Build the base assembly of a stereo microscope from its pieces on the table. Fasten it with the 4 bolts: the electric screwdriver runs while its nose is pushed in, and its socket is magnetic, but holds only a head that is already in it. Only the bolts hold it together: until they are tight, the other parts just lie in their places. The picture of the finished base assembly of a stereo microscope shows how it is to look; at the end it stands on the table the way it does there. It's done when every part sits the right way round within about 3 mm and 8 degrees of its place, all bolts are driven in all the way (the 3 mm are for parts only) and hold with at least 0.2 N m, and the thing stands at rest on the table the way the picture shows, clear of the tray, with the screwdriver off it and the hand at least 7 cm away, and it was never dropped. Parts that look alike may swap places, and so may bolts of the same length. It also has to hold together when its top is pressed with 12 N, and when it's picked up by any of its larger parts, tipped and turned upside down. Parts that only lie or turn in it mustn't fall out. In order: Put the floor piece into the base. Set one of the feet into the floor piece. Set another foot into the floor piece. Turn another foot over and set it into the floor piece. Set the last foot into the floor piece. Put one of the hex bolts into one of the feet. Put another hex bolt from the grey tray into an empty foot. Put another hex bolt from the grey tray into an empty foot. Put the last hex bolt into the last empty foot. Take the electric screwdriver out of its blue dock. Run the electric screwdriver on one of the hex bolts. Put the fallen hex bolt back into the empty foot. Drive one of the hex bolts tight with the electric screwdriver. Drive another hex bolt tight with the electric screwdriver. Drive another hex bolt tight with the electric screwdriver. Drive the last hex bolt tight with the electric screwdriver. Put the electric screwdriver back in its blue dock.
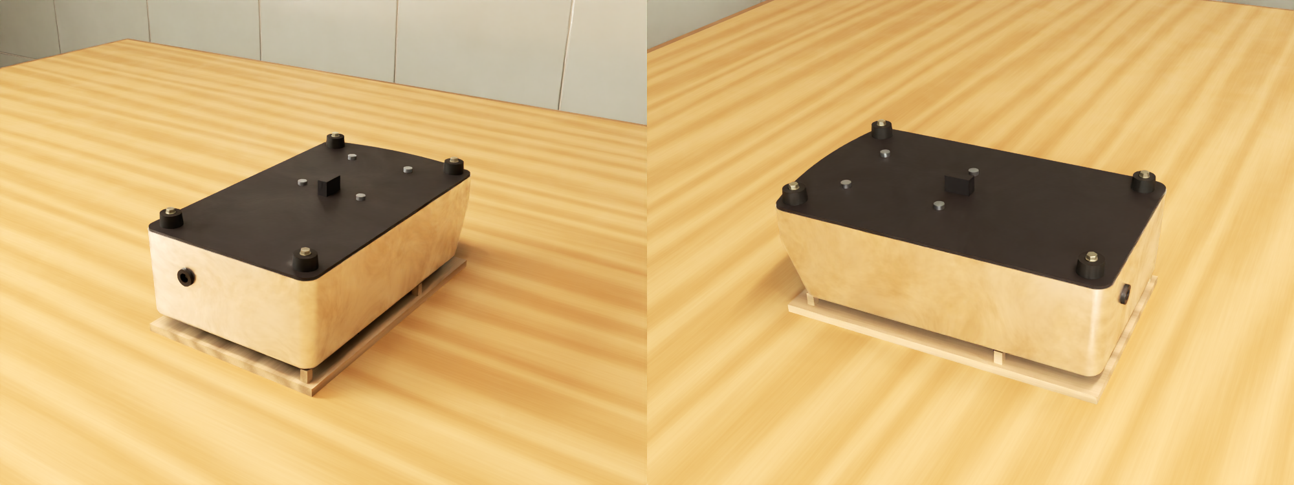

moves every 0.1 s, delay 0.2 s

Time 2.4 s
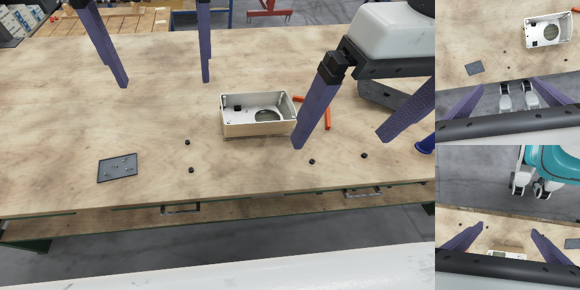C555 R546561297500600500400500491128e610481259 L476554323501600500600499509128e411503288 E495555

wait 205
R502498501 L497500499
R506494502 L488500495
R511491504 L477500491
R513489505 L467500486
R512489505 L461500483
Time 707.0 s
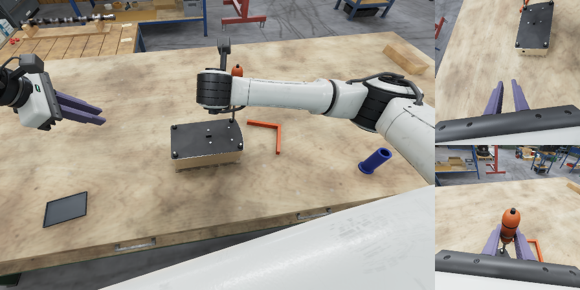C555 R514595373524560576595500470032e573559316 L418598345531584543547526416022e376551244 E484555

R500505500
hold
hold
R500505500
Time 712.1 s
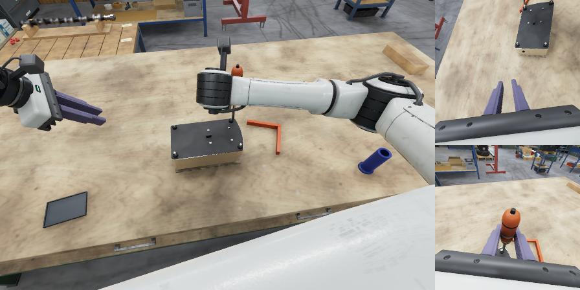C555 R514595372524561576595500469032e573559316 L418598345531584543547526416022e376551244 E484555

R500505501
hold
R501505500
R501505500
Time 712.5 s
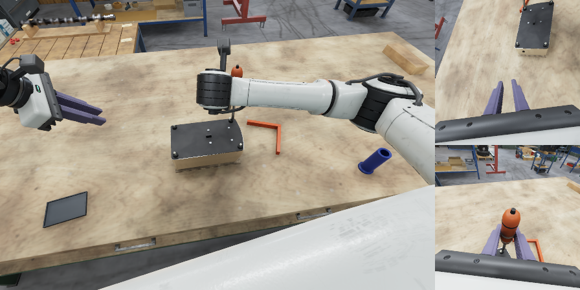C555 R514596373524560576595500470032e573559316 L418598345531584543547526416022e376552244 E484555

hold
R500505500
R500505500
R500506500
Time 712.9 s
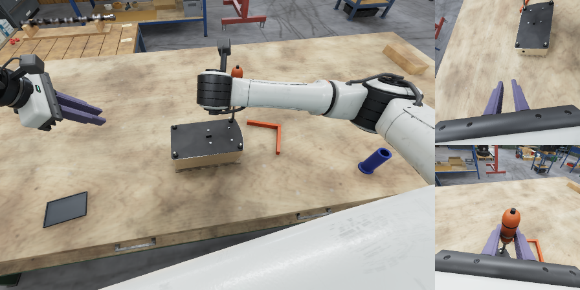C555 R514596373524560576595500470032e573559316 L418598345531584543547526416022e376552244 E484555

hold
hold
hold
hold
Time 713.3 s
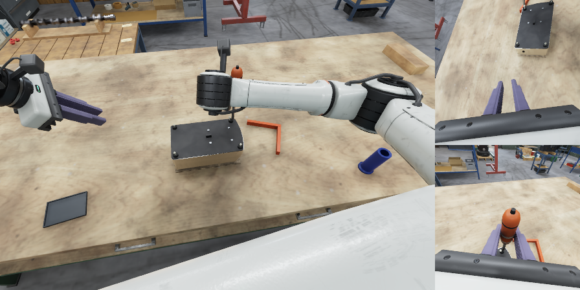C555 R514596373524560576595500470032e573559316 L418598345531584544547526416022e376552244 E484555

hold
hold
hold
Re500507498
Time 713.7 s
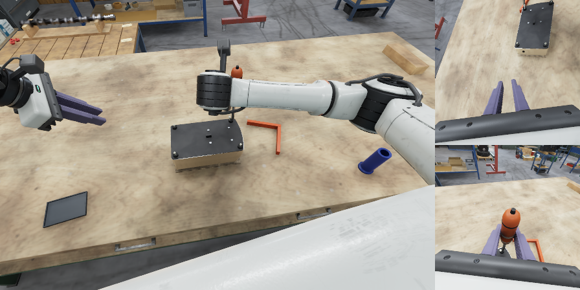C555 R514596373524560576595500470032e573559316 L418598345531584544547526416022e376552244 E484555

hold
hold
R500502500
R501498499e501493502
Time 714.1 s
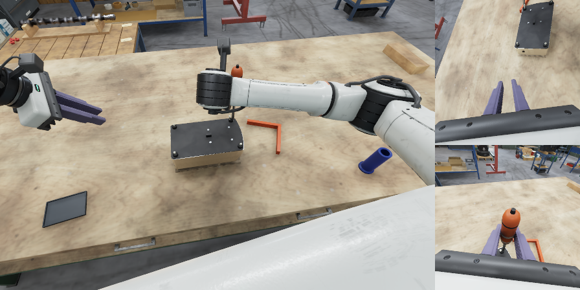C555 R514595373524560576595500470032e573560315 L418597345531584544547526416022e376551244 E484555

R501498500
hold
R500500500
R500500500
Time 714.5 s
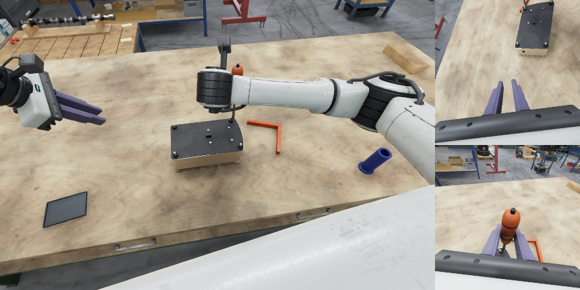C555 R514595372524561576595500470032e573559316 L418598345531584543547526416022e376551244 E484555

hold
hold
hold
hold
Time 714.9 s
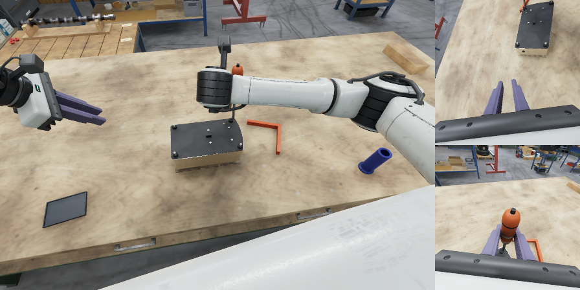C555 R514595372524561576595500470032e573559316 L418598345531584543547526416022e376551244 E484555

R500501500
R500503500
R500504500
R500505500
hold
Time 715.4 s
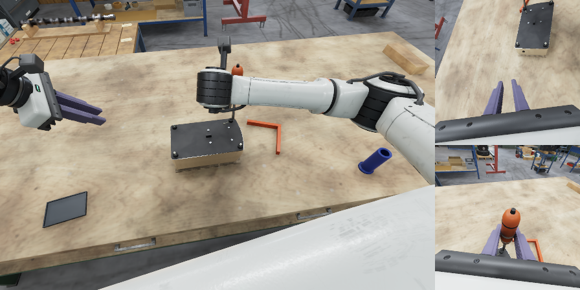C555 R514595372524561576595500469032e573559316 L418598345531584543547526416022e376551244 E484555

R500504501
R500505500
R500505500
R500505500
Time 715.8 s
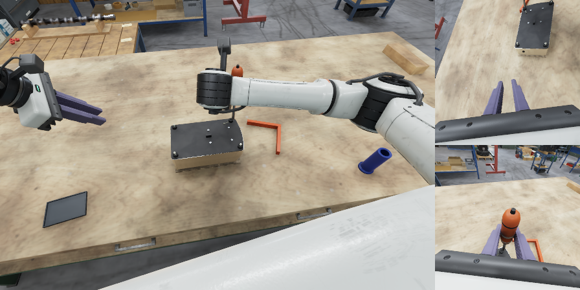C555 R514595373524561576595500469032e573559316 L418598345531584543547526416022e376551244 E484555

hold
hold
R500505501
R500506501
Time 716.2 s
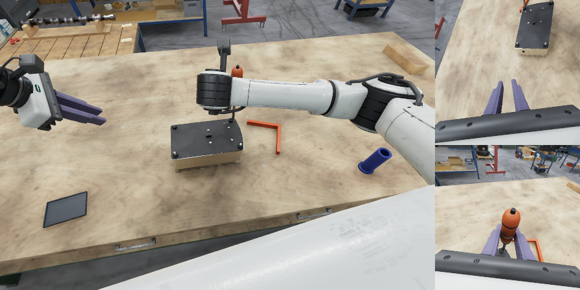C555 R514596372524560576595500469032e573559316 L418598345531584543547526416022e376551244 E484555

hold
R500505500
hold
hold
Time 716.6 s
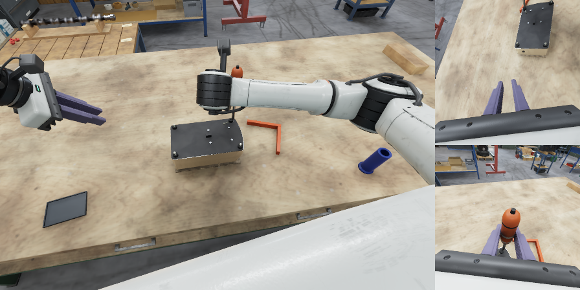C555 R514596373524560576595500469032e573559316 L418598345531584544547526416022e376551244 E484555

hold
hold
hold
hold
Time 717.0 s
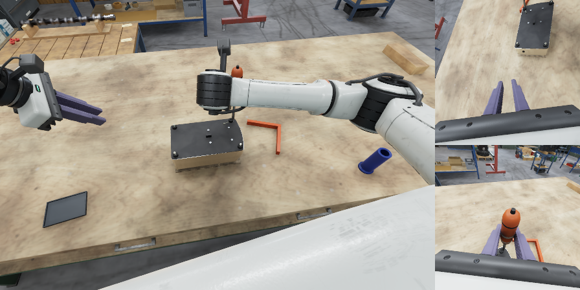C555 R514596373524560576595500469032e573559316 L418598345531584544547526416022e376551244 E484555

Re499507498
hold
hold
hold
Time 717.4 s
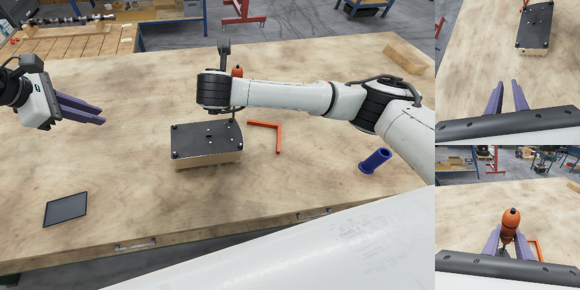C555 R514596373524561576595500469032e573560316 L418597345531584543547526416022e376551244 E484555

R500506500
hold
hold
R500506500
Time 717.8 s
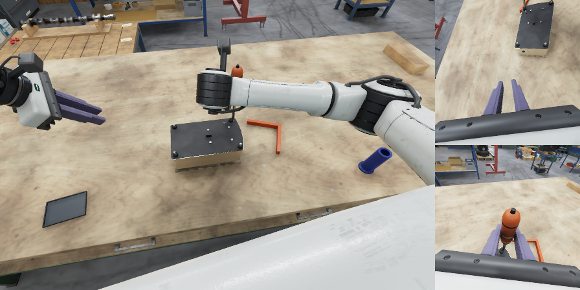C555 R514595373524560576595500469032e573560315 L418597345531584544547526416022e376551244 E484555

hold
hold
hold
hold
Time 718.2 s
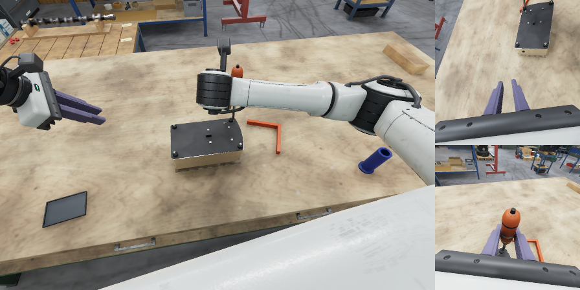C555 R514595373524560576595500469032e573560315 L418597345531584544547526416022e376551244 E484555

R500507500
hold
R500506500
hold
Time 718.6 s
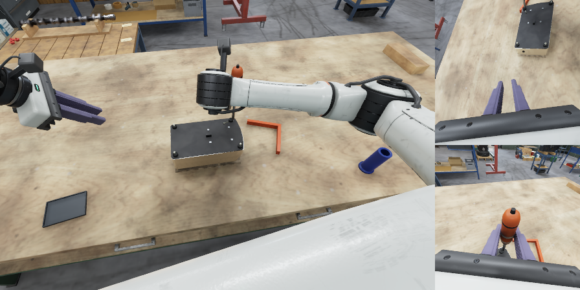C555 R514595373524560576595500469032e573560315 L418597345531584544547526416022e376551244 E484555

hold
hold
hold
hold
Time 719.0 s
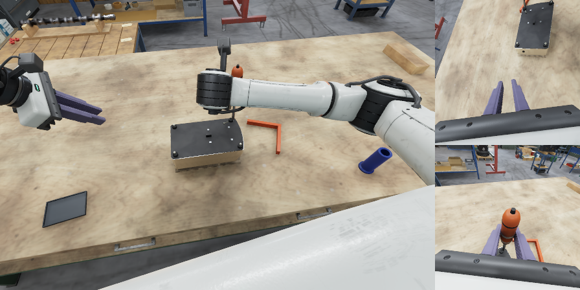C555 R514595373524560576595500469032e573560315 L418597345531584544547526416022e376551244 E484555

hold
hold
R500503500
R500499500e501494502
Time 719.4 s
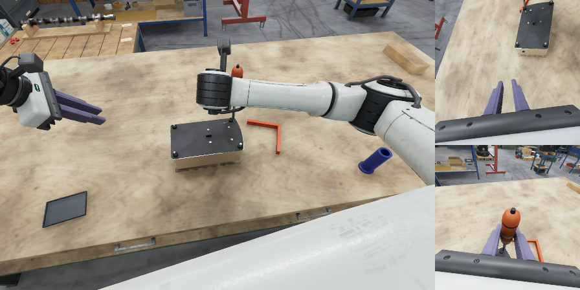C555 R514595373525560576595500469032e573560315 L418597345531584544547526416022e376551244 E484555

R500498500
hold
hold
hold
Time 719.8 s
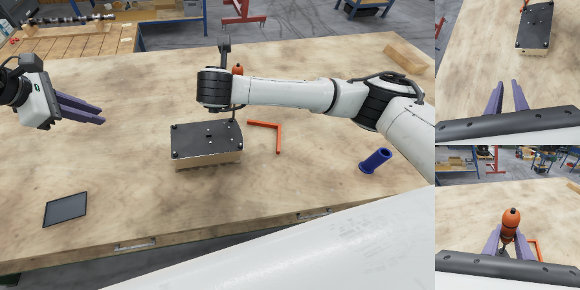C555 R514595372524561576595500470032e573558316 L418597345531584543547526416022e376551244 E484555

hold
hold
hold
hold
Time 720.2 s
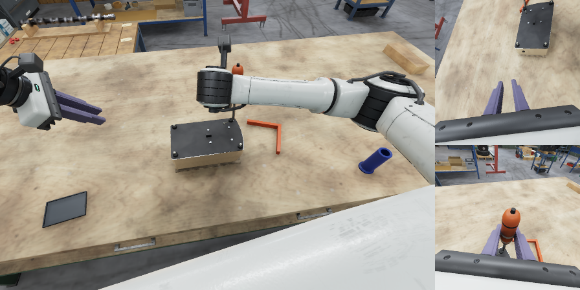C555 R514595372524561576595500469032e573558316 L418597345531584543547526416022e376551244 E484555

hold
hold
hold
hold
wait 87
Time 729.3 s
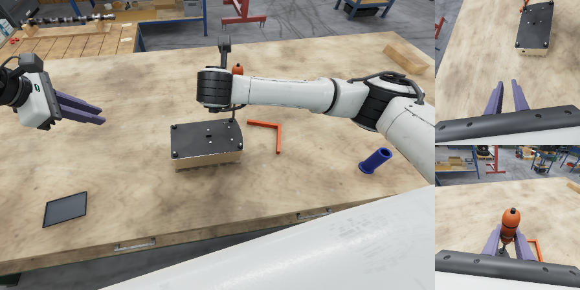C555 R514595372524561576595500469032e573558316 L418597345531584543547526416022e376551244 E484555

hold
hold
hold
hold
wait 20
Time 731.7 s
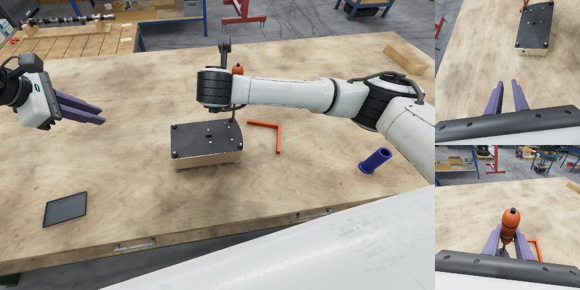C555 R514595372524561576595500469032e573558316 L418597345531584543547526416022e376551244 E484555

hold
hold
hold
hold
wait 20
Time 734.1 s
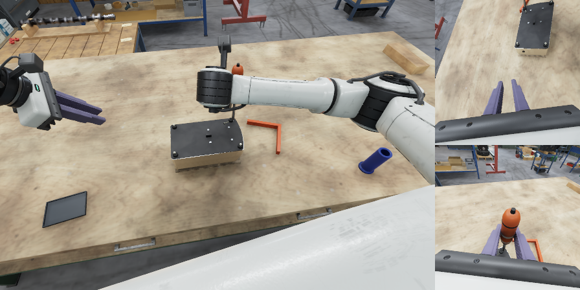C555 R514595372524561576595500469032e573558316 L418597345531584543547526416022e376551244 E484555

hold
hold
hold
hold
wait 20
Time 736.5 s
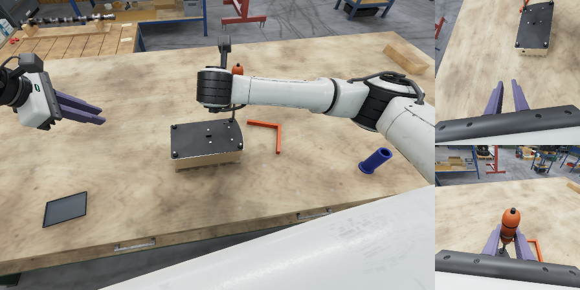C555 R514595372524561576595500469032e573558316 L418597345531584543547526416022e376551244 E484555

hold
hold
hold
hold
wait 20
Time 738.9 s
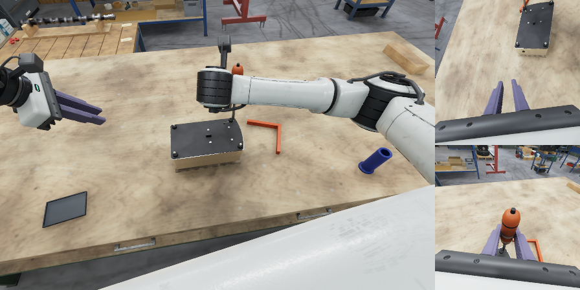C555 R514595372524561576595500469032e573558316 L418597345531584543547526416022e376551244 E484555

hold
hold
hold
hold
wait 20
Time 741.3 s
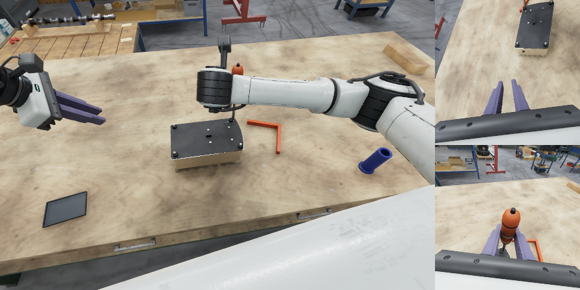C555 R514595372524561576595500469032e573558316 L418597345531584543547526416022e376551244 E484555

hold
hold
hold
hold
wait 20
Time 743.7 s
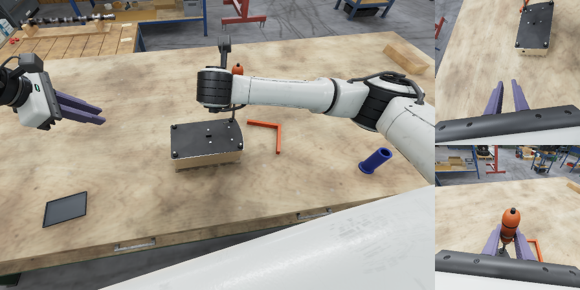C555 R514595372524561576595500469032e573558316 L418597345531584543547526416022e376551244 E484555

hold
hold
hold
hold
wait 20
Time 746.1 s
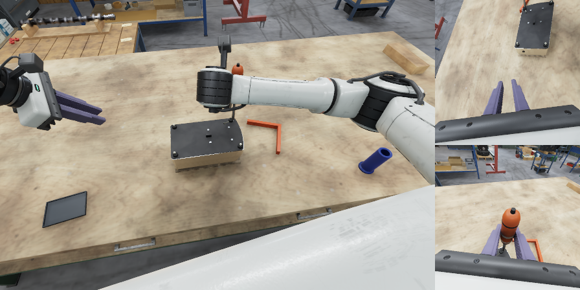C555 R514595372524561576595500469032e573558316 L418597345531584543547526416022e376551244 E484555

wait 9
R500499500
R500495500e500492503
R500489500e500485505
R499484501e500481506
R500483500e500479506
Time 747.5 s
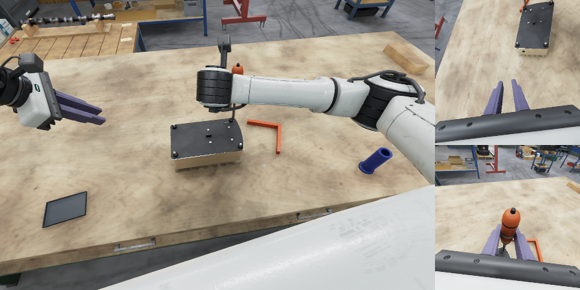C555 R514594372524561575595500470032e573557316 L418597345531584543547526416022e376551244 E484555

R500482500e500478505
R505482500e506478504
R514484497500499500500e517478501
R526488495500497500500e531476496
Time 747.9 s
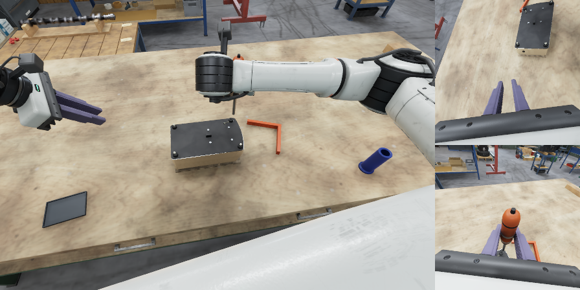C555 R514587372524561576595500470032e573549319 L418597345531584543547526416022e376551244 E484555

R537491494500496500500e544471489
R545495492499495500500 Le500499500
R547496491499495500500e555488474
R548496491499495500500 Le500503500
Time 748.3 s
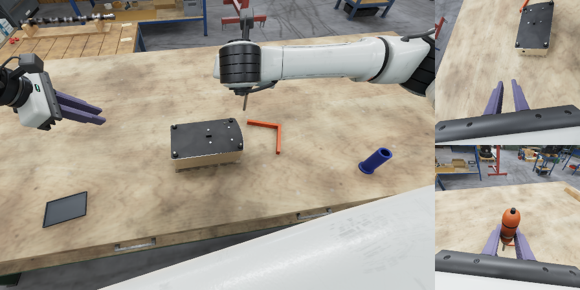C555 R525582370521561577596500474032e586538317 L418597345532584543547526416022e376551244 E484555

R548494492500495500500
R548497491500495499500
R546495493500496499500
R542496493500496500500
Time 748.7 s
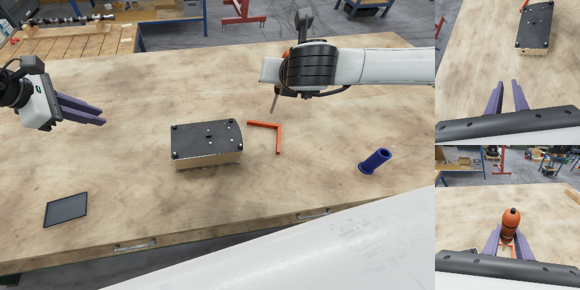C555 R546581367514562577598500482032e611535302 L418598345532584543547526416022e376552244 E484555

R535496493501496500500
R527497494
R518498496500499500500
R511498499500499500500
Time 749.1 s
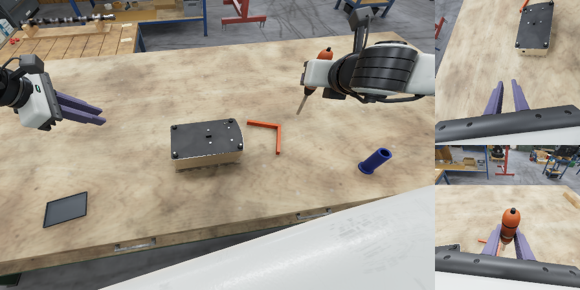C555 R564579364509561579599500489032e627533281 L418598345532584543547526416022e376552244 E484555

R506498499
R503499499
R501500500
hold
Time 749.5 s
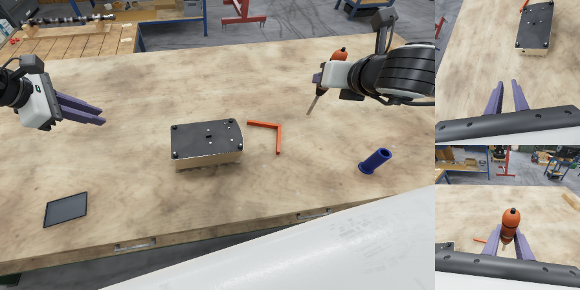C555 R570579363508561579600500490032e631532274 L418598345532584543547526416022e376552244 E484555

hold
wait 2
R500499499500499500500
hold
hold
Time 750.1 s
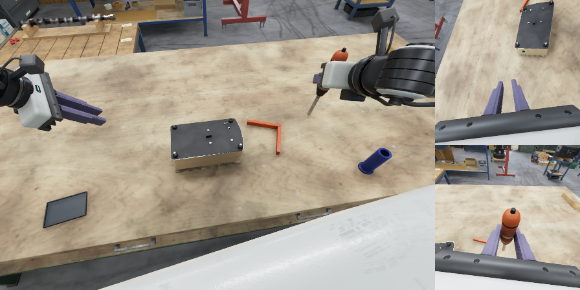C555 R570579363508561579600500490032e631532273 L418598345531584543547526416022e376552244 E484555

R500499500
hold
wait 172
L504500500501504502500
L510501501503512505500
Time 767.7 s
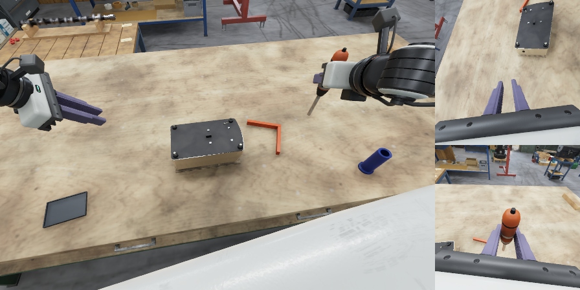C555 R570579363507561579600500491032e631532273 L418598345531584543547526416022e376552244 E484555

L517503501505520508500
L522504501507526510500
L525505502508529511500
L525505502508530510500
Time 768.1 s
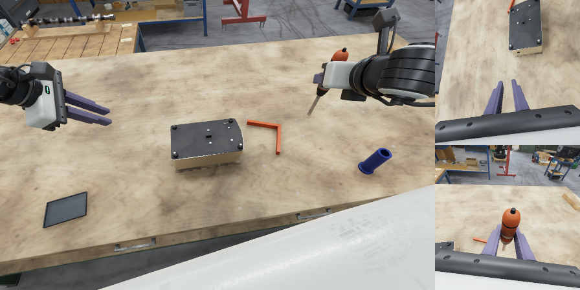C555 R570579363507561579600500491032e631532273 L424599345533585541525534409022e377552246 E484555

L525505501508530510500
L526504501509530510500
L526504502509530509500
L526503502509530508500
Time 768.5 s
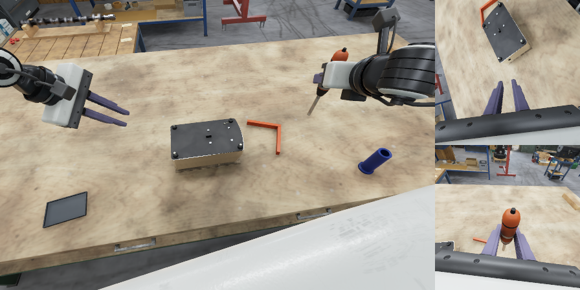C555 R570579363507561579600500491032e631532273 L435601346537586536477546414022e381553252 E484555

L525503502510530508500
L525504501511530508500
L525504502511530508500
L525504502511530507500
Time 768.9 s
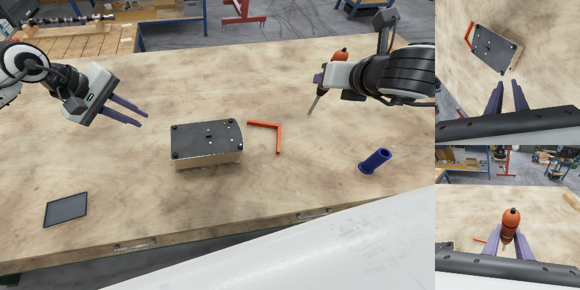C555 R570579363507561579600500491032e631532273 L447602347541586530436551442022e386554258 E484555

L525504502511530506500
L525505501511530506500
L525504501512530506500
L525504502512530505500
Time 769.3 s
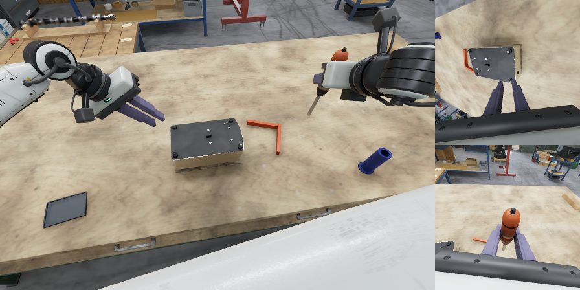C555 R570579363507561579600500491032e631532273 L458604348544586525414549486022e392555264 E484555

L525504502513530504500
L526504502513530504500
L526504502513529504500
L525503502514529504500
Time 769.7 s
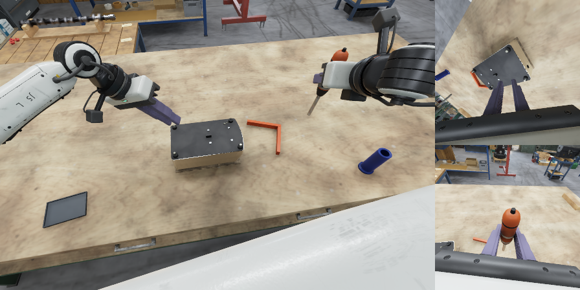C555 R570579363507561579600500491032e631532273 L469606349548585520415540535022e398556269 E484555

L524503501514530503500
L525504501514530502500
L526505502514529502500
L526507502515529502500
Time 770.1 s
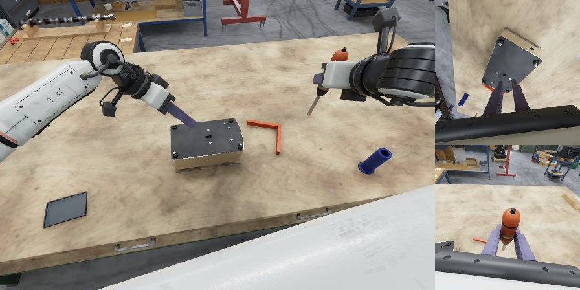C555 R570579363507561579600500491032e631532273 L480608349552584515439524575022e406556274 E484555

L522510502514527501500
L518516501511522500500
L512517500508514500500
L505513500504506500500
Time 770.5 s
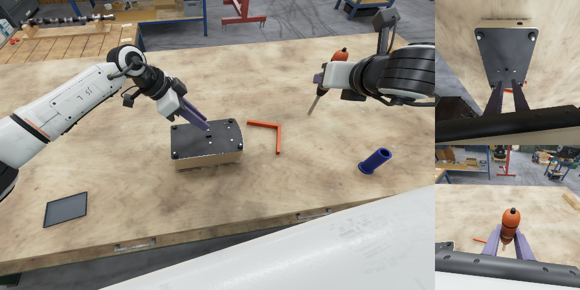C555 R570579363507561579600500491032e631532273 L491612350555583510475505597022e415557278 E484555

L501508501
L500505500
L500503500
hold
